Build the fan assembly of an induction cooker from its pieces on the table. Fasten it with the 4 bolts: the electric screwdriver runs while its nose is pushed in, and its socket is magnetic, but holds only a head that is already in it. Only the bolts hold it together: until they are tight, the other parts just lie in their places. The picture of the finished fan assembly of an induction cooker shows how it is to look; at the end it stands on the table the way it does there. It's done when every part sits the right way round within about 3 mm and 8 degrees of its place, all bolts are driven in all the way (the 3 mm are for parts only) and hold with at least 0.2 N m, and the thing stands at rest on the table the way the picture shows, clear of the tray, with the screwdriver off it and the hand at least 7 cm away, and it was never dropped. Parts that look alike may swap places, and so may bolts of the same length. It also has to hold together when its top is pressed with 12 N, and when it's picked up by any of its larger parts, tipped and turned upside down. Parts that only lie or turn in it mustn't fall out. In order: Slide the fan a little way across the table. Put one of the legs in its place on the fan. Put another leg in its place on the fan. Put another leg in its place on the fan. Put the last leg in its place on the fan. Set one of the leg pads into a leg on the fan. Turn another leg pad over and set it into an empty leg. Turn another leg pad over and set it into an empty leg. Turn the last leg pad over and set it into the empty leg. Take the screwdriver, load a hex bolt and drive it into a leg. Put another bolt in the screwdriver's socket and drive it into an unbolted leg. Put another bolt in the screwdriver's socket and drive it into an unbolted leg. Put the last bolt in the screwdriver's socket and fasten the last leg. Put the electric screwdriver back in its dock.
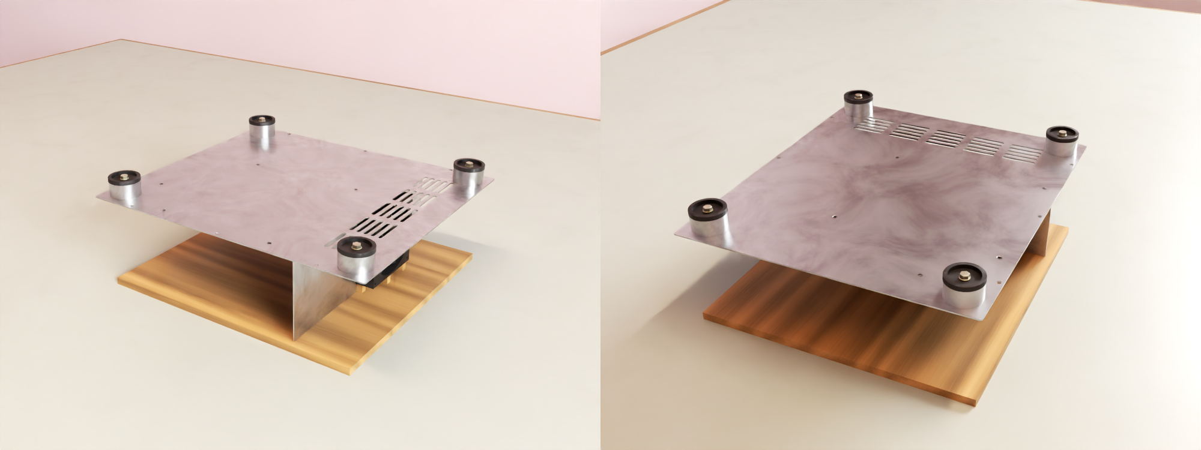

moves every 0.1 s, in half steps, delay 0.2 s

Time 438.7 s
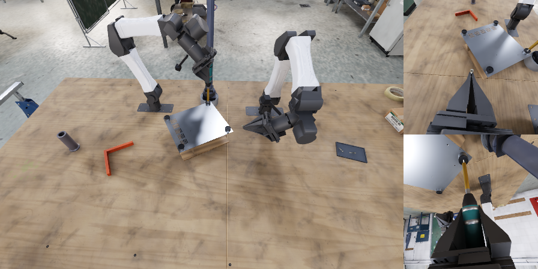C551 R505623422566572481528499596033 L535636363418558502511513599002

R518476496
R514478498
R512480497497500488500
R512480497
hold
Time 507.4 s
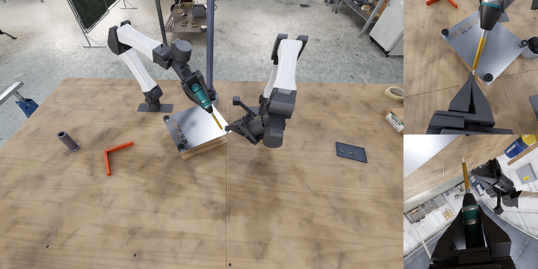C551 R501620378549526417584461537033 L519640368432571520538510592000

hold
hold
hold
hold
hold
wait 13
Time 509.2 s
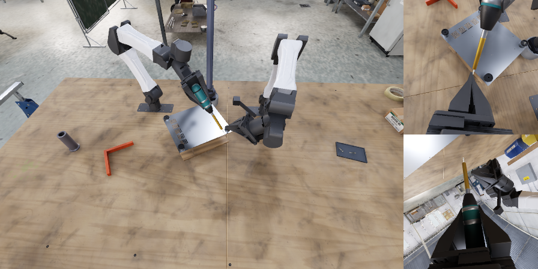C551 R501620378549526417584461537033 L519640368432571520538510592000

hold
hold
hold
hold
hold
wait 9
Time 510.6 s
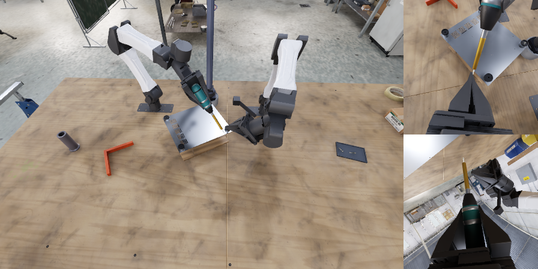C551 R501620378549526417584461537033 L519640368432571520538511592000

hold
hold
hold
hold
hold
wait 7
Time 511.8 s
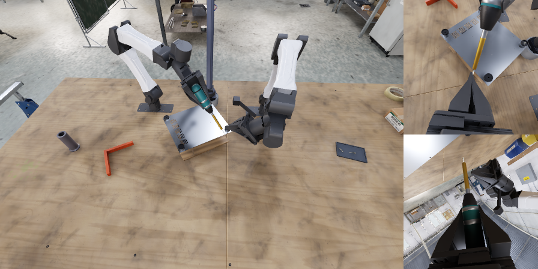C551 R501620378549526417584461537033 L519640368432571520538511592000

hold
hold
hold
hold
hold
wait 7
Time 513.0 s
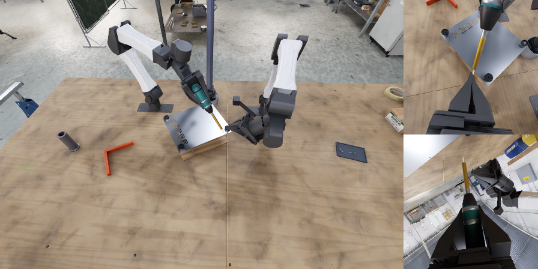C551 R501620378549526417584461537033 L519640368432571520538511592000

hold
hold
hold
hold
hold
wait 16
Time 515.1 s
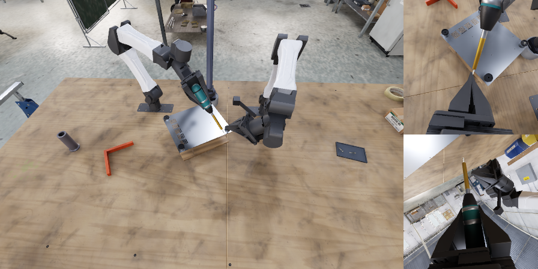C551 R501620378549526417584461537033 L519640368432571520538511592000

hold
hold
hold
hold
hold
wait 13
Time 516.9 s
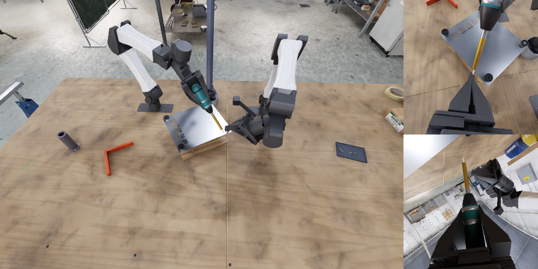C551 R501620378549526417584461537033 L519640368432571520538511592000

hold
hold
hold
hold
hold
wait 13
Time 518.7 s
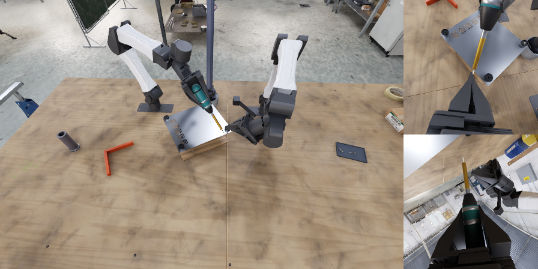C551 R501620378549526417584461537033 L519640368432571520538511592000

hold
hold
hold
hold
hold
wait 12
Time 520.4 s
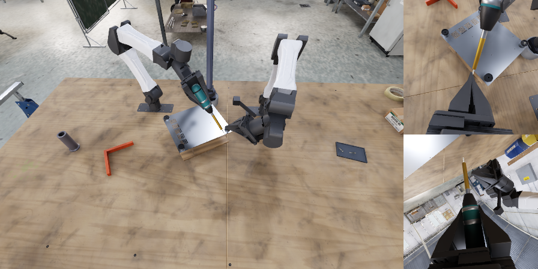C551 R501620378549526417584461537033 L519640368432571520538511592000

hold
hold
hold
hold
hold
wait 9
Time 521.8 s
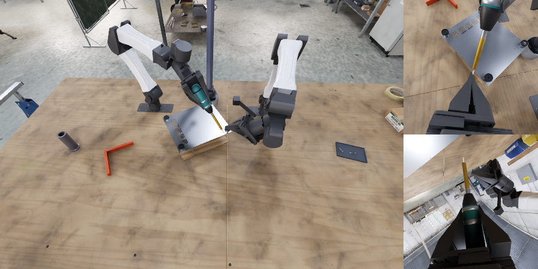C551 R501621378549526417584461537033 L519640368432571520538511592000

hold
hold
hold
hold
hold
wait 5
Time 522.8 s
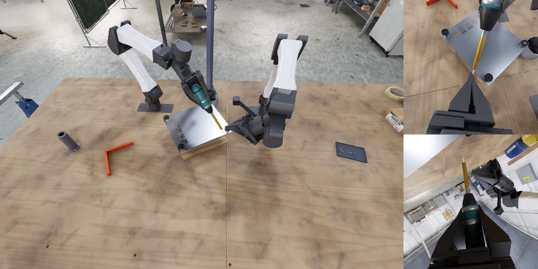C551 R501621378549526417584461537033 L519640368432571520538511592000

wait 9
R506446495 L502496500
R500432496488502481500 L511492495
R492414499 L525484489498500500500
R492400503486498481500 L542476481494500499500
R496394504486496485500 L560474477488502497500
R510406499489492491500 L580480475477504496500
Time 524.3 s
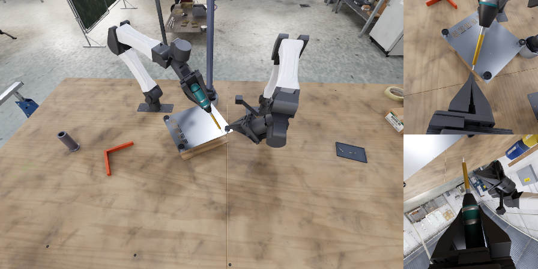C551 R499619379549528417585463538033 L524637366432571519538512592000

R524420495492488499500 L594492478469506495500
R539430492493484507500 L605508484465508492500
R547436489493480513500 L610516490462510488500
R549438489493478513500 L610520490464510484500
R551440492495474513500 L612524490468512481500
